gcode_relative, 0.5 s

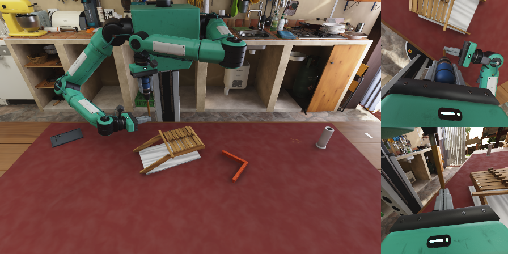R 313 -155 114, -29 95 -16, 96 29 0, 2. L 311 -145 280, 0 -1 -100, 29 -96 1, 36. Base. Camera 1194 -165 700, -77 21 -60, 25 97 1

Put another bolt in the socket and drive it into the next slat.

T1 G91 G1 X0.1 Y-0.6 Z0.9 A0.0 B0.0 C0.0 S0.1
T2 G91 G1 X-0.1 Y-0.6 Z-8.5 A0.0 B0.0 C0.0 S0.0
